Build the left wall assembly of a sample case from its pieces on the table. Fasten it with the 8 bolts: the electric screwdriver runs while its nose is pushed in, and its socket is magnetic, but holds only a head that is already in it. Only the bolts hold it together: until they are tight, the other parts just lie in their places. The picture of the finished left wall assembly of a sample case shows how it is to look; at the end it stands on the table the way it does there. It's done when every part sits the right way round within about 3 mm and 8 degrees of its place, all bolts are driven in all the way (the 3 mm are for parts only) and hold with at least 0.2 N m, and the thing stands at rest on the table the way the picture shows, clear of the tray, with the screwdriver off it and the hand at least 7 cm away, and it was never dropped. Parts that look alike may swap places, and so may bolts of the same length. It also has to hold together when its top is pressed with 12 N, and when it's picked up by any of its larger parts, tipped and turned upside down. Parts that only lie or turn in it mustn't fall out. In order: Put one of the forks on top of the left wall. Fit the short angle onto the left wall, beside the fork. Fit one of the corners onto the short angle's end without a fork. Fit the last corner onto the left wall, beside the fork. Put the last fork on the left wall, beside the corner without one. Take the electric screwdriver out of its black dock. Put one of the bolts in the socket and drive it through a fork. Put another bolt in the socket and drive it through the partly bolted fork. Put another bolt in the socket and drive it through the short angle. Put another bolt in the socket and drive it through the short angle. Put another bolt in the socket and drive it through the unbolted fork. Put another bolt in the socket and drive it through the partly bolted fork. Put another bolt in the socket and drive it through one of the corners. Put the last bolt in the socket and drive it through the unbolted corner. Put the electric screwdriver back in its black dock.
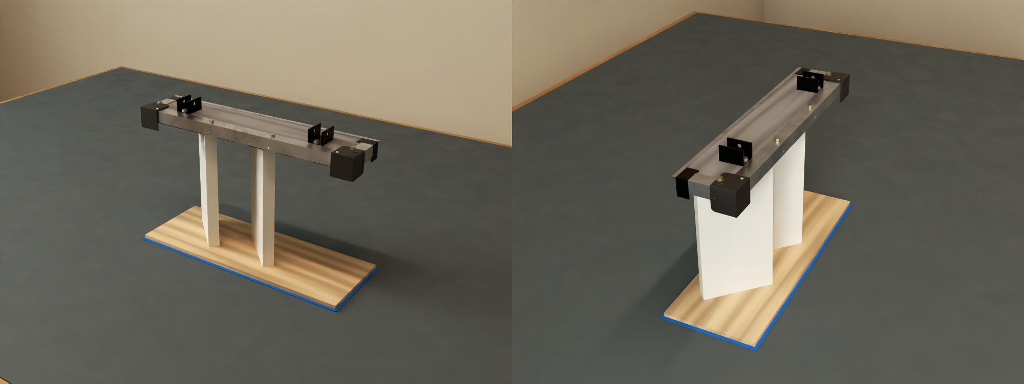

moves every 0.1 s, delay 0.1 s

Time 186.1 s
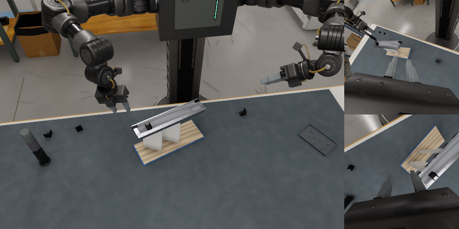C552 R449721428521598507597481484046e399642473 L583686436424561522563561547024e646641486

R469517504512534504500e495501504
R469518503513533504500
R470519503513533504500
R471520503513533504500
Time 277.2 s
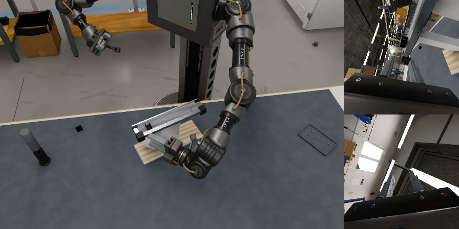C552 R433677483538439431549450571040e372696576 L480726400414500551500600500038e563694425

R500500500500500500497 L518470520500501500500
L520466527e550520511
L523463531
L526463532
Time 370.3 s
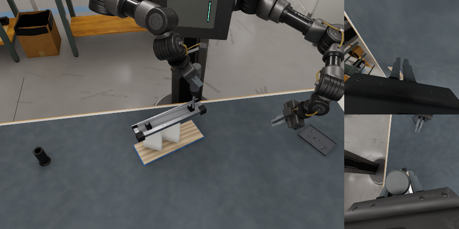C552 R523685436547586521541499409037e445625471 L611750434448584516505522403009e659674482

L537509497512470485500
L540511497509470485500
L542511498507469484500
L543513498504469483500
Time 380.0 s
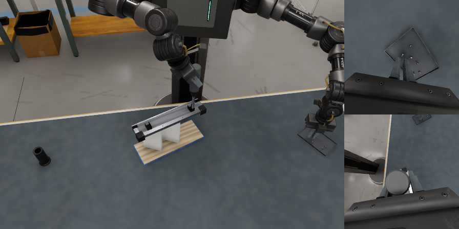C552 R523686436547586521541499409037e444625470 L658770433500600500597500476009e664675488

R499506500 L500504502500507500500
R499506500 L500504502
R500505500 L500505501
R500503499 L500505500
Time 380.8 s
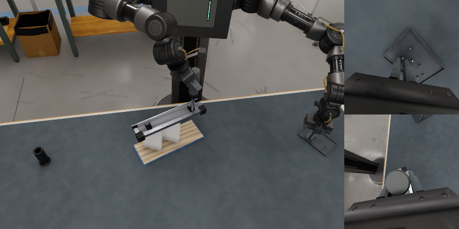C552 R523690436547586521541499409037e444627469 L658774434500600500594500467009e663677488

R498501501 L500503500
R498501498
R501501497
R503501498 L500502500
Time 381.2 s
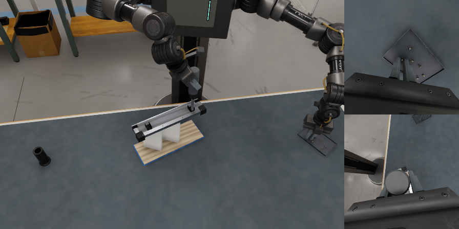C552 R522690437548585520541498409037e443628469 L658774434500600500594500467009e663677487

R503500501
R502500503
R499501502
R497500500
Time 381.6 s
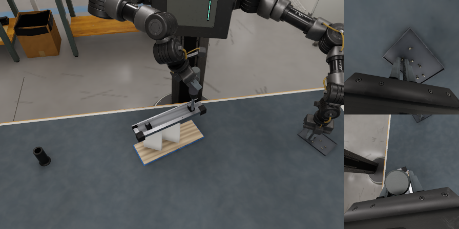C552 R523690437547586520541499409037e444627469 L658774434500600500594500467009e663677487

R498498499
R500499499
R502499499
hold
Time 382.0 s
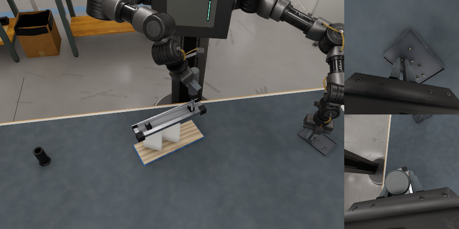C552 R522691437548585521541499409037e443628469 L658774434500600500594500467009e663677488

hold
hold
hold
Re503526490 Le500529508
R500500500 L500503500500501500503
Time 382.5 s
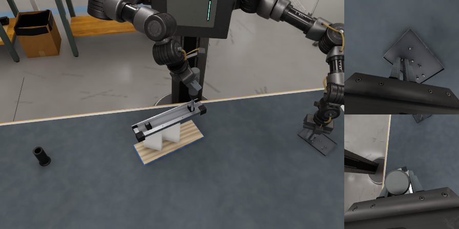C552 R523691437547586521541499409037e444628469 L658774434500600500594500467009e663677488

R499505500501500500500 L501504502500500500503
R500506500 L501505501500500500497
R500507501
R500507500
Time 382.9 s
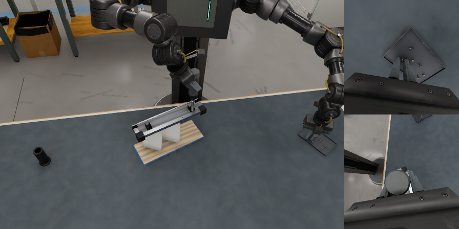C552 R522691436548585521541499409037e444635466 L658774434500600500594500466005e663684490

hold
R501504499 L501506500
hold
R501505500
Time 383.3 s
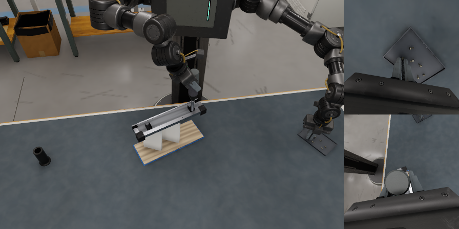C552 R522692437548585521541499409037e443636466 L658774434500600500594500466004e663684489

R501506499
R501506499 L501507500
hold
hold
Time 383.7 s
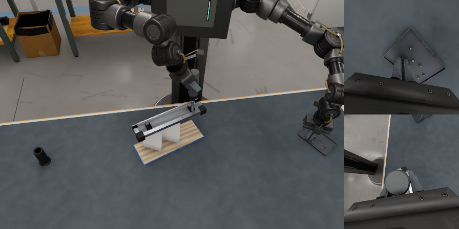C552 R522692437548585521541499409037e444636466 L658774434500600500594500466004e663685489

hold
L501506501500500500495
R501506499
L501507500
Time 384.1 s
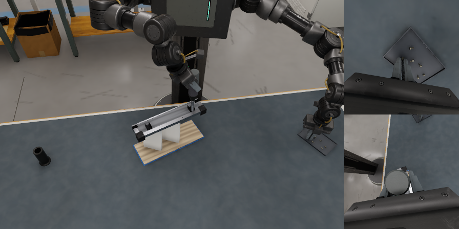C552 R522692437548585521541499409037e444636466 L658774434500600500594500466002e663685490

hold
hold
hold
hold
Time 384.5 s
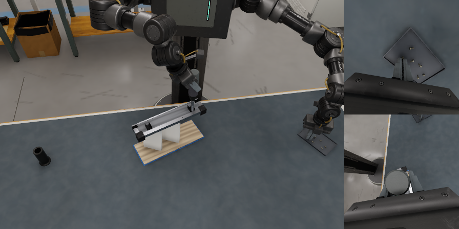C552 R522692437548585520541499409037e444636466 L658774434500600499594500466002e663685490

hold
hold
R501506499 L501506500
hold
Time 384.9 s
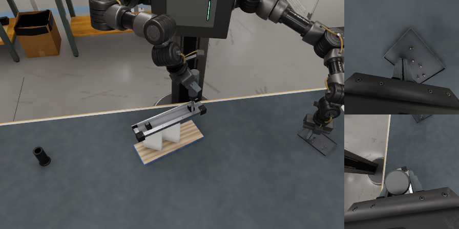C552 R522693437548585521541499409037e444636466 L658774434500600500594500466002e663685490

L501507500
hold
hold
hold
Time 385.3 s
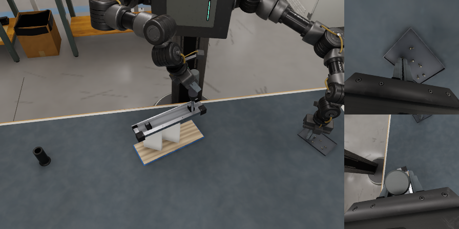C552 R522693437548585521542499409037e444636466 L658774434500600499594500466002e663685490

hold
hold
hold
hold
hold
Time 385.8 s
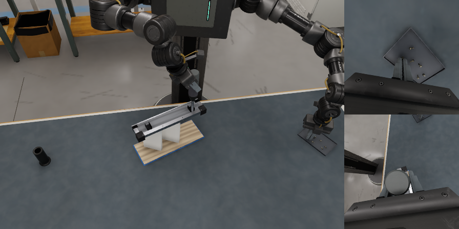C552 R522693437548585521541499409037e444636466 L658774434500600500594500466002e663685490

hold
Re507529491 Le495527505
hold
hold
hold
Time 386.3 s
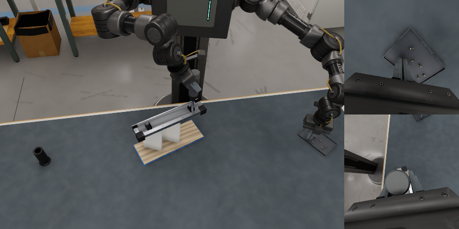C552 R523693436547586521541499409037e446642464 L658774434500600500594500466002e662690491

hold
hold
hold
hold
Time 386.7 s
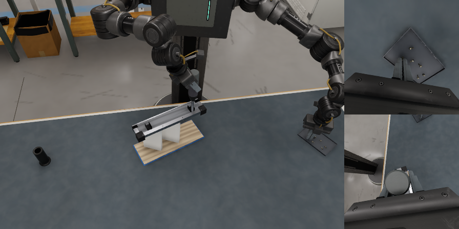C552 R522693437548585520541499409037e445643464 L658774434500600500594500466002e662691491

hold
hold
hold
hold
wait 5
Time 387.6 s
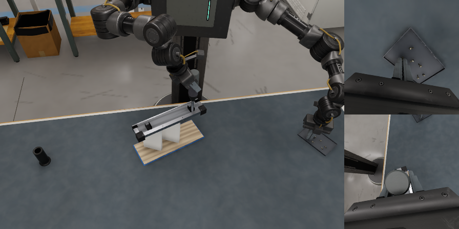C552 R522693437548585520541499409037e445643464 L658774434500600500594500466002e662691491

hold
hold
hold
hold
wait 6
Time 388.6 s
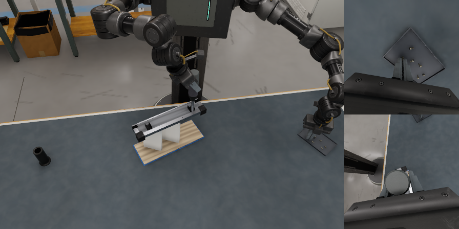C552 R522693437548585520541499409037e445643464 L658774434500600500594500466002e662691491

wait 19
R501505500 L501503500
R501502500 L500495500
R501498500e500493502 L498487499500502500500e504487500
R501494500 L494484495498507502500
R500491501e500487503 L491486492497513503500e504484499
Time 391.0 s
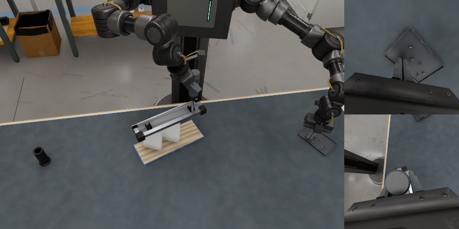C552 R523692436547586521541500409037e446642464 L658771433500600499593500464002e663689491

R500484501e500481505 L487492489495519504500
R502478501 L485495485493524505500e501490498
R505481503e503482505 L482498484492529507500
R509489506501499499500e504487504 L479499482491533508500
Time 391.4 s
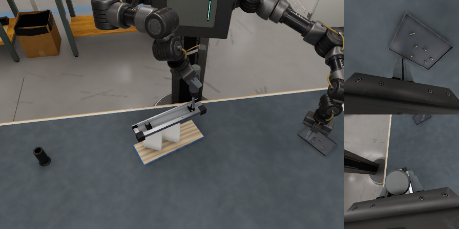C552 R523686437548585521541500409037e446635466 L652768428492599493579502439002e664684491

R515498510502498498500e504494502 L477498481490534508500
R522504514502498498500e506500500 L476497482489534507500
R530510518503498497500 L476496484488534507500
R538513521503497496500e516514494 L477497486487533507500
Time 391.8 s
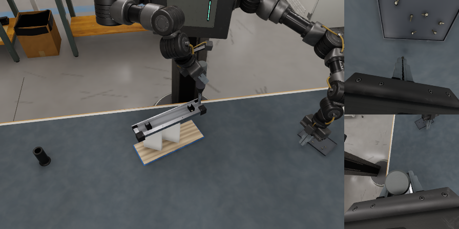C552 R530686441549584524543501410037e448632467 L643767421477596487542497409002e663684489

R545514521504497495500 L477497489485532507500
R549514519503495496500 L476498492483532507500
R550514516500493499500 L475497494482532508500
R547514515497491502500 L474497495481531508500
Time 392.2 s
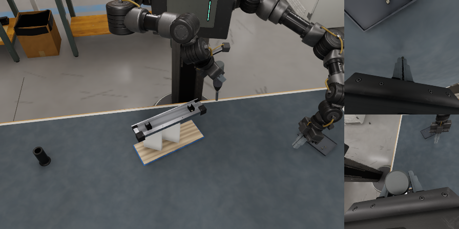C552 R549692449552580531549503413037e458639464 L633766416460590481498478402002e662685488

R541512513495489504500 L473496498479530508500
R532511510495489504500 L472496500478528508500
R522512506495492503500 L472495502478528509500
R512515503497495502500 L472495504477528509500
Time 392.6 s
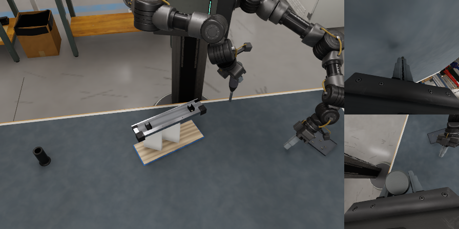C552 R565698454542584533561501421037e480637467 L622765415442578477464450421002e663687490

R503517500 L473495505477527509500
R499515500 L472495506476526510500
R499508500 L473495508476525510500
L473495510475524510500
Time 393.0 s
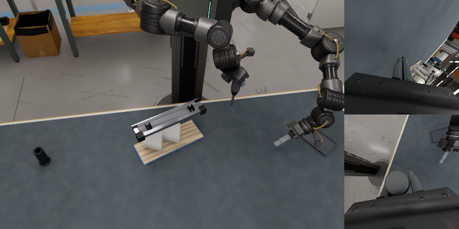C552 R567704454540585533563500422037e485640468 L611763417424562480449424460002e662690491

L474494511474523510500
L473494513473523510500
L473492515472522510500
L472492516472521511500
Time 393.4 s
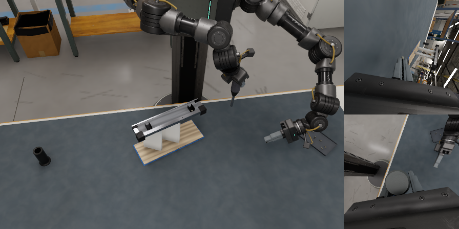C552 R567705454540585533563500422037e485641468 L600760422411544487455411508002e660693490

L473492517471520512500
L474492519471519512500
L475492521471518512500
L475491523471517513500
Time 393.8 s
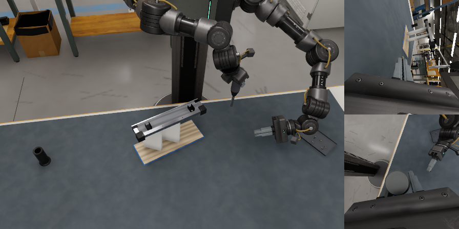C552 R567705454540585533563500422037e485641468 L589757429403526499478419554002e658697488

L475490525470516513500
L476490526469515514500
L476490526470515514500
L477491525471515514500
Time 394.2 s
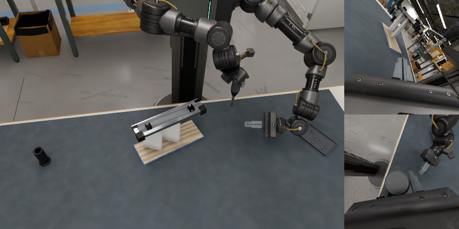C552 R567705454540585533563500422037e485641468 L579753439401510513506448585002e656699487

L477491524471514514500
L478492522474513513500
L478493520478511510500
L480493516484508507500
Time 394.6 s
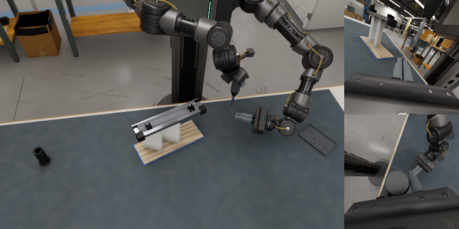C552 R567705454540585533563500422037e485641468 L570750448405501531530488595002e652699483

L481493513491504504500
L485494509
L492497504
hold
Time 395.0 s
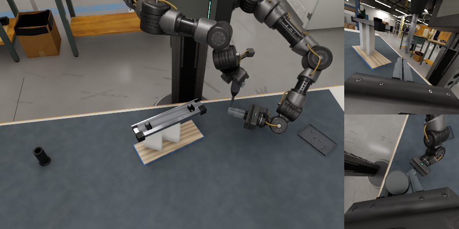C552 R567705454540585533563500422037e485641468 L563748453407500535535500593002e651698481

hold
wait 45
L500498501500500500509
L502496502
L504493503500501500500
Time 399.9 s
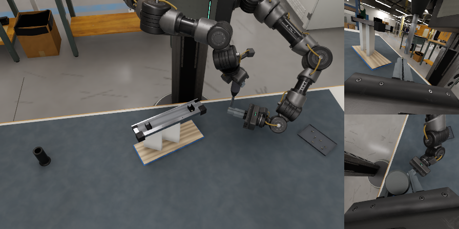C552 R567705454540585533563500422037e485641468 L563747453406500535535500594002e651698481

L503492502
L501491501
L500493500
L500494500
